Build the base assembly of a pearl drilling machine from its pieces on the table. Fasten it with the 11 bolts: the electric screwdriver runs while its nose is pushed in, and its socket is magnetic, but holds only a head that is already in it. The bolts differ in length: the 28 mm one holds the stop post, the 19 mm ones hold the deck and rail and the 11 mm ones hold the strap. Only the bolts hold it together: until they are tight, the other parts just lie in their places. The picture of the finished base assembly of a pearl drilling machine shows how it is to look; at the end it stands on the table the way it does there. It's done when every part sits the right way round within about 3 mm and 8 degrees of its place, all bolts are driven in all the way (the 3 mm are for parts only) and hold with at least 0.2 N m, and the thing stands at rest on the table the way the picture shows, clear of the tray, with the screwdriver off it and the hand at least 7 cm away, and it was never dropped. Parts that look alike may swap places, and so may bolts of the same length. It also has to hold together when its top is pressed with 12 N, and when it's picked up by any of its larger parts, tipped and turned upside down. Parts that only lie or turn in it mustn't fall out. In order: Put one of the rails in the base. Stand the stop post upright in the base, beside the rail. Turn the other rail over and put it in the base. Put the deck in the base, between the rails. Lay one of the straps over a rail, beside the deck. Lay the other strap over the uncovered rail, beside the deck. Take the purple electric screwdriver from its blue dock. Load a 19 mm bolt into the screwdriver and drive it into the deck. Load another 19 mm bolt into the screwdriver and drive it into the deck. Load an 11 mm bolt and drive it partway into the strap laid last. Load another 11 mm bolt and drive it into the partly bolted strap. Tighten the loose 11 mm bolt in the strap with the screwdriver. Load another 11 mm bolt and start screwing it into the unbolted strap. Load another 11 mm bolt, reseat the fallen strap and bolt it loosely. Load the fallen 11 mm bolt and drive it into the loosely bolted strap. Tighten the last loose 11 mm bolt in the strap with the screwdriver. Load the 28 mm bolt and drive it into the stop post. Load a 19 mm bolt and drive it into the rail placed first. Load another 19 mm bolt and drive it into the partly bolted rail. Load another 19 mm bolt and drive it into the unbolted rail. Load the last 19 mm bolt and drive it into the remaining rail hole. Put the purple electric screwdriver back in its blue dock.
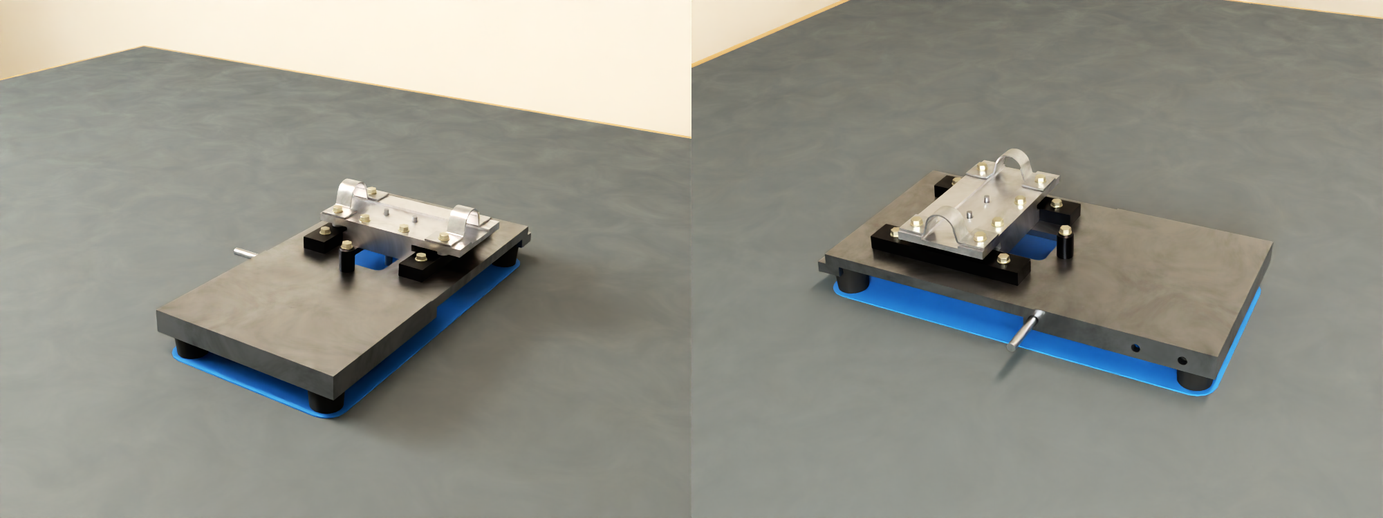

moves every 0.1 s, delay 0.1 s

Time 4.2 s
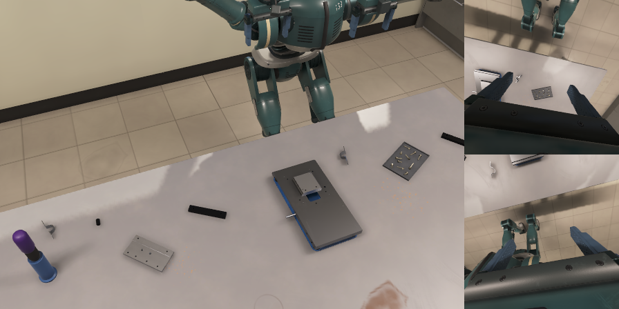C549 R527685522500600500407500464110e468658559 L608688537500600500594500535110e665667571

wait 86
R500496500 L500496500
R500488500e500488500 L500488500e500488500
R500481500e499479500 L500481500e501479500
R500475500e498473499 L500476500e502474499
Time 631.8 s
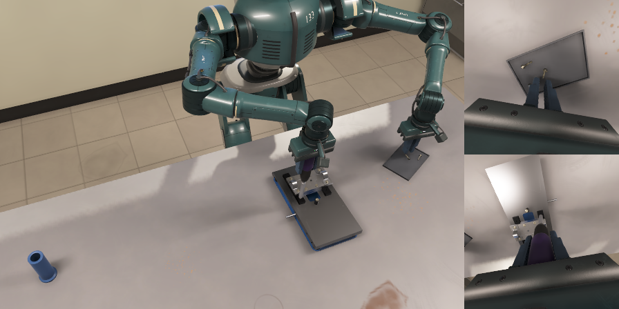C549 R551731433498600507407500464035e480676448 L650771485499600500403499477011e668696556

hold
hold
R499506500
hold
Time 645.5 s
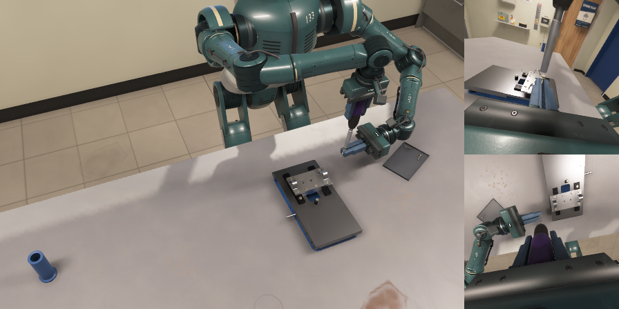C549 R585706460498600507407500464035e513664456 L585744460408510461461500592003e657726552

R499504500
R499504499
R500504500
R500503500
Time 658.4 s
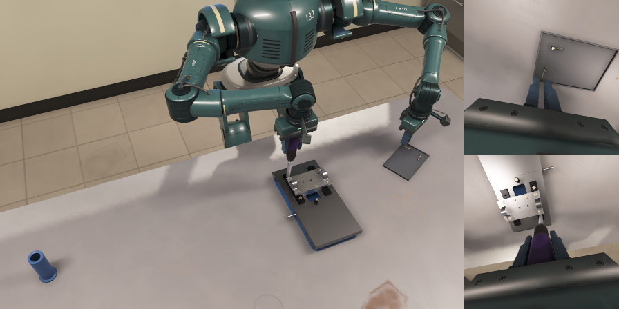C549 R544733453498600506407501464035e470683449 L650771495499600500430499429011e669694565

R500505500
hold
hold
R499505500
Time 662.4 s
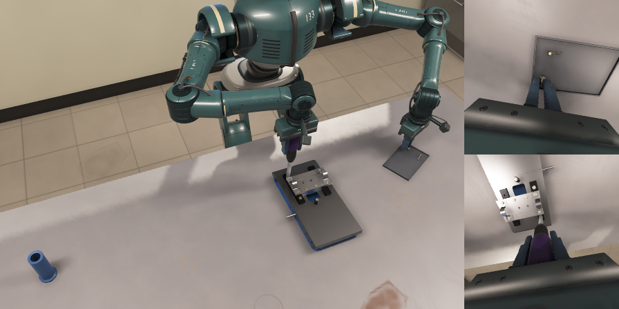C549 R544734453498600506407500464035e470683449 L651776494499600500425499434011e669696563

L500500500
hold
hold
hold
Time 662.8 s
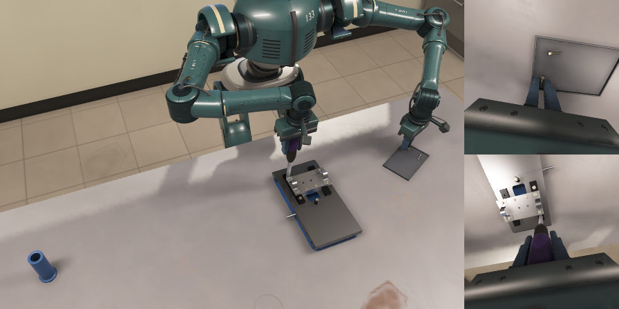C549 R544734453498600506407500464035e470683449 L651776494499600500425499434011e669696563

hold
hold
L500501500500500500489
hold
L500500500
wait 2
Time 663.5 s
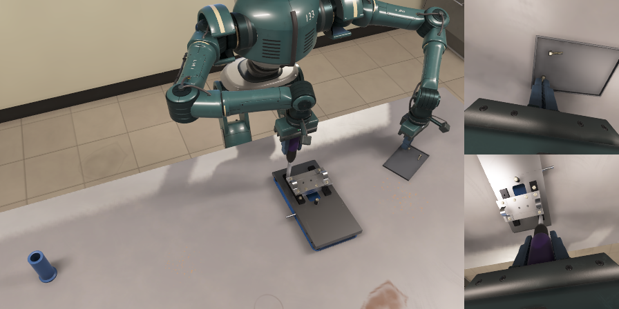C549 R544734453498600506407500464035e470683449 L651776494499600500425499434003e669696563

hold
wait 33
R499503500 L500499500
R499495499 L500495500
R501486499 L498489499500503502500
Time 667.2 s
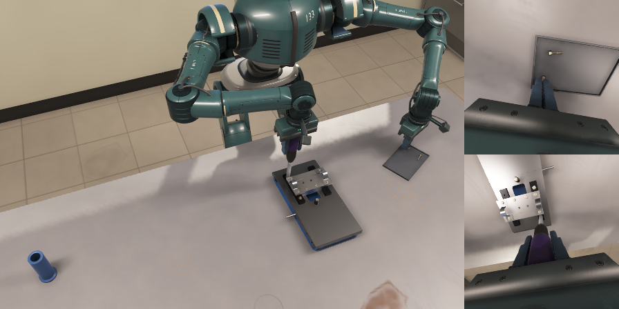C549 R544733453498600506407500464035e470683449 L651775494499600500425499434003e669696563

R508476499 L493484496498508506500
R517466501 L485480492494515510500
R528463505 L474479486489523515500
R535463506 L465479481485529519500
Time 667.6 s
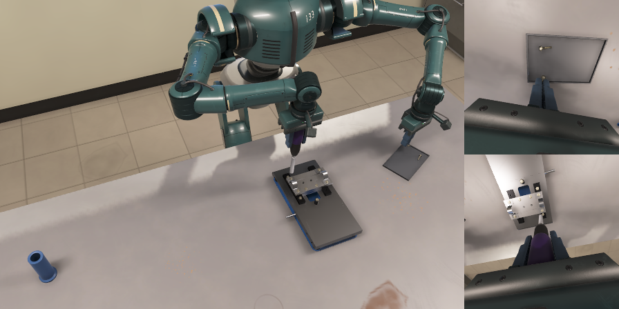C549 R547724453498600506407500464035e474679448 L648769492491600496418490444003e669694565

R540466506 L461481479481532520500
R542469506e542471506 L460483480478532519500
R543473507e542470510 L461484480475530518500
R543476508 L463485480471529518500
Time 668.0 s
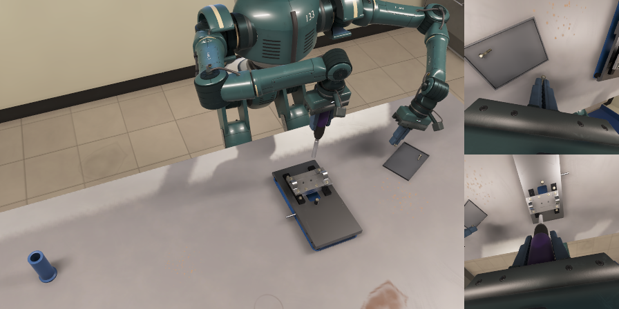C549 R564709456497600507407500464035e492669449 L632760484459589482410457492003e669695566

R540482508 L463486481469527517500
R535487507 L463486482467525515500
R526496505 L462486481464522514500
R518503502 L463486480462519513500
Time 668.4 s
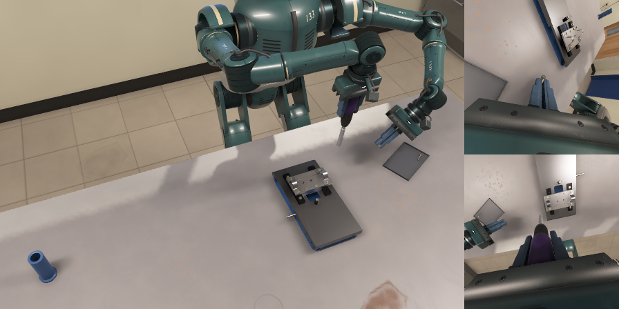C549 R581701459497600507407500464035e509662455 L616754476429564470431446548003e668700564

R509508500 L462486480461516512500
R502507500 L462486481462513511500
R499504500 L464487482466509509500
L468490484473505507500
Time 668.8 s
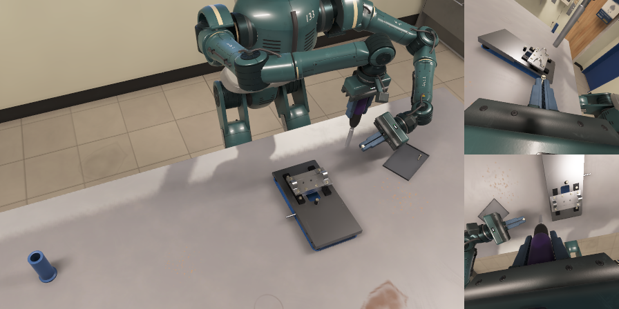C549 R586704460498600506407500463035e514664456 L599747467412529463455475586003e664714559

L473494487481503505500e486522487
L477497490489501503500
L483499493
L488500496499500500500
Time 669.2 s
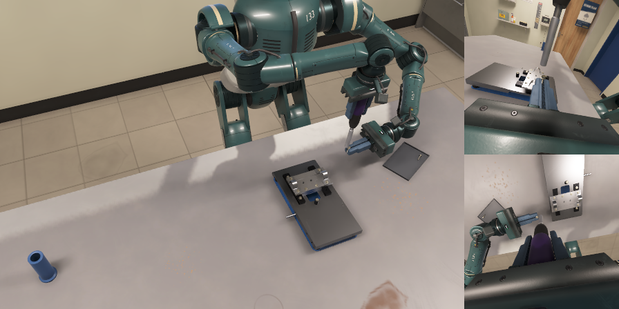C549 R586704460498600506407500464035e513664456 L587744461408510461461499592003e657725553

L495500498
hold
hold
hold
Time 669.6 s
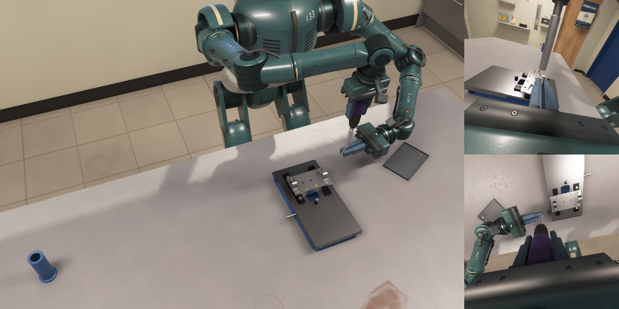C549 R586704460498600506407500464035e513664456 L584744460408510461461500592003e656726552

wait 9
R500499501
R499501503
R498504504
R498505503 L499500500
R498505501
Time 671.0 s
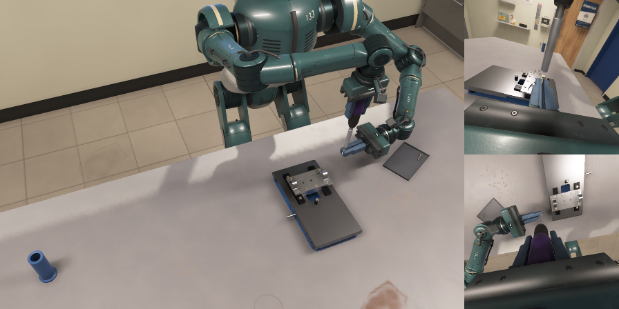C549 R585705461498600506407500463035e513664455 L584744460408510461461500592003e656726552

R499504500
R499504500 L500499500
R499503500
R500503500
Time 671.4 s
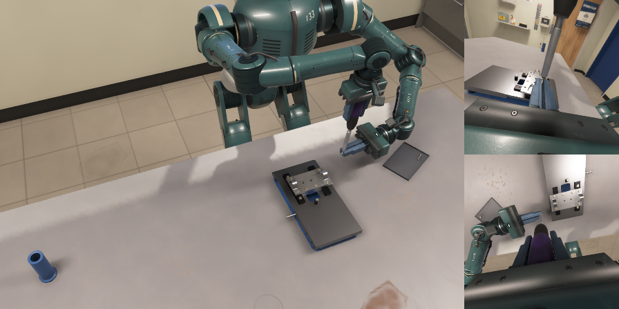C549 R585707461498600506407500463035e512665455 L584744460408510461461500592003e656726552

R500504500
R500505500
R500505500
R500505500
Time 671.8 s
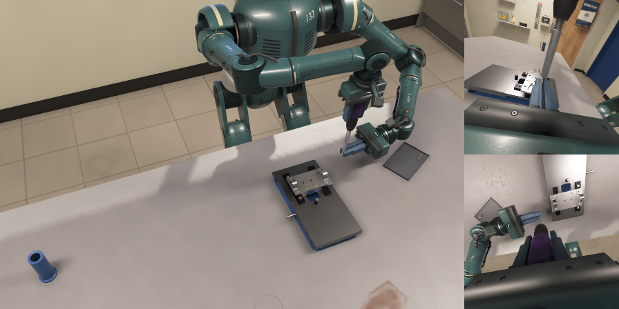C549 R585708461498600506407500464035e512666455 L584745460408511461461499592003e656725552

R500505500
R500505500
R500505500
R500505500
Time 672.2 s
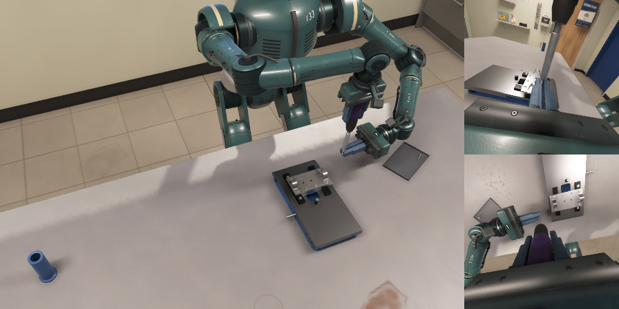C549 R585709461498600506407500464035e512666455 L584744460408510461461500592003e657725552

R500505500
hold
R500501500
R500498500
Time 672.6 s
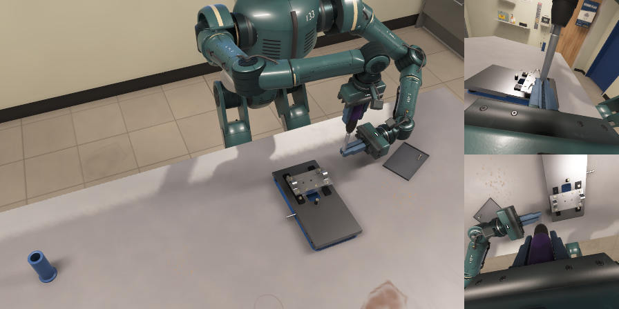C549 R585710461498600507407500463035e512667454 L584744460408510461461499592003e657725552

R500498500
hold
hold
hold
hold
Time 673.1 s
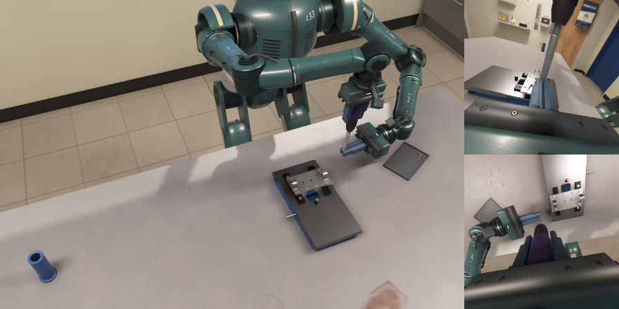C549 R585709461498600507407500464035e512666455 L584744460408510461461500592002e656725552

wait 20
L500500500500500501514
L500500500500500501511
hold
hold
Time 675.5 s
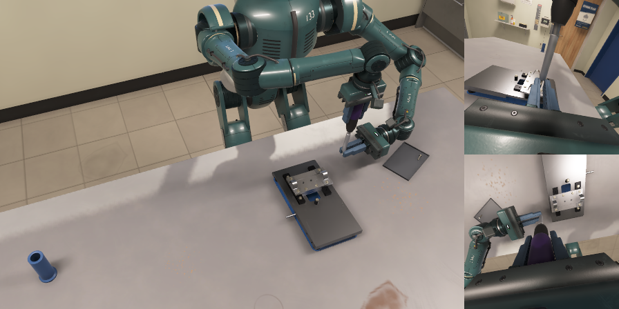C549 R585709460498600506407500464035e512666454 L584744460408509461461499592012e656726552

hold
R496499499 L506500503
R492497497 L513500506501500500500
R488497491 L518502507510499500500
